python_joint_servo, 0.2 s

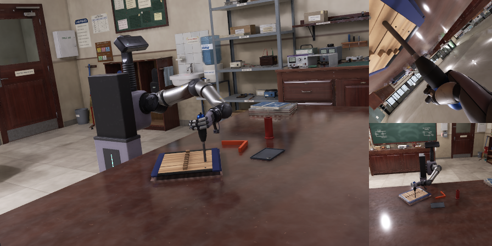R joints -21 112 63 59 -48 -60 24, -256 -625 181, -74 67 -9, -67 -74 0, 0, tips 12 50 97, 17 40 99, 4 30 99, -9 39 95. Torso joints 603. Base. Camera -1496 -1586 526, 76 61 -20, 60 -79 -11
arm.servo_j([-0.362, 1.952, 1.092, 1.034, -0.833, -1.044, 0.421])
arm.gripper.move(0.000)
arm.move_thumb(0.012, 0.050, 0.097)
arm.move_index(0.017, 0.040, 0.099)
arm.move_middle(0.004, 0.030, 0.099)
arm.move_ring(-0.009, 0.039, 0.095)
torso.move(0.603)
base.move(0.000, 0.000, 0.000)

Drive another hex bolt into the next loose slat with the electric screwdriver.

arm.servo_j([-0.365, 1.941, 1.100, 1.031, -0.837, -1.048, 0.423])
arm.move_thumb(0.021, 0.061, 0.092)
arm.move_index(0.017, 0.036, 0.098)
arm.move_middle(0.004, 0.028, 0.098)
arm.move_ring(-0.009, 0.038, 0.095)
